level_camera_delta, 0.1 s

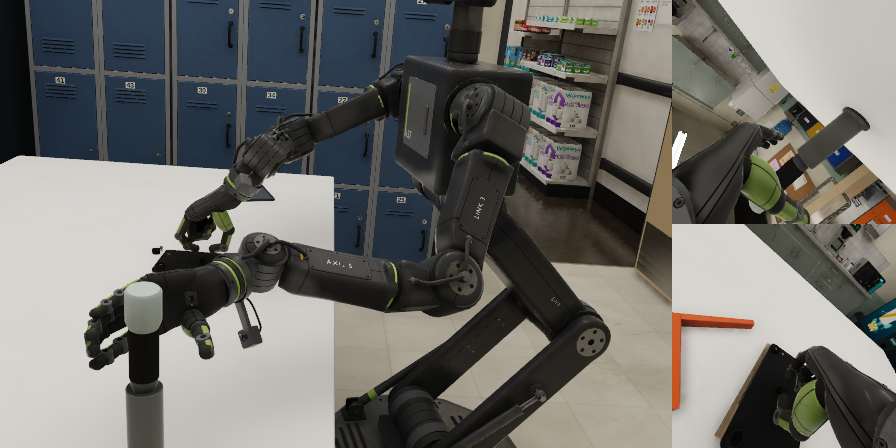R -217 463 1165, 0 100 0, -100 0 6, 7, tips 15 32 106, 18 64 107, 6 44 66, -10 42 58, -21 41 52. L -175 372 635, 4 4 -100, 99 -11 3, 96, tips 15 13 123, 21 -105 124, 4 -106 125, -13 -107 122, -28 -105 102. Base. Camera 507, 2 31 95, 100 -7 0

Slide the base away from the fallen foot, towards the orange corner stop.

R500482501500500500502t501499500i499501501m500500506r500498506l500498505 L500500500500500500500t500500500i500500500m500501500r500500500l500500500 B500500500
